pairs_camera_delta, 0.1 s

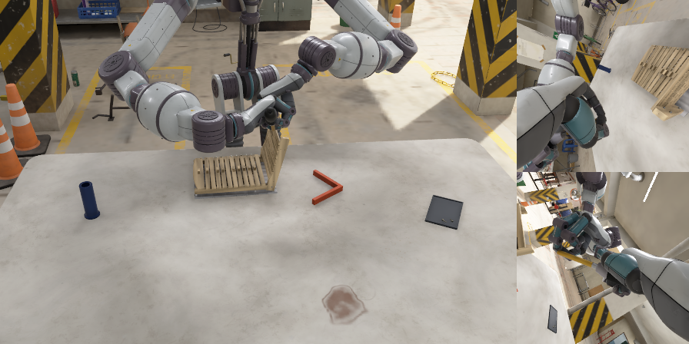R 98 -115 1337, 86 39 34, 32 -91 25, 0, tips 86 117 98, 31 58 100, 6 49 87. L 44 -122 1463, -4 100 4, 100 4 -2, 0, tips 26 -50 133, 28 -65 135, 9 -55 81. Base. Camera 966, 0 -84 -54

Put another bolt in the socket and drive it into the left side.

R: position x=+0 y=+0 z=+2 rotation rx=+0.0 ry=+0.7 rz=+0.3 thumb thumb_x=-3 thumb_y=+1 thumb_z=+1 index index_x=+0 index_y=+0 index_z=-4 middle middle_x=+1 middle_y=+2 middle_z=-6 | L: position x=+0 y=-1 z=-2 rotation rx=+0.0 ry=-0.1 rz=-0.1 thumb thumb_x=-1 thumb_y=-3 thumb_z=-2 index index_x=+0 index_y=+2 index_z=+0 middle middle_x=+0 middle_y=+1 middle_z=+3 | base forward=+0 left=+0 turn_left=+0.0
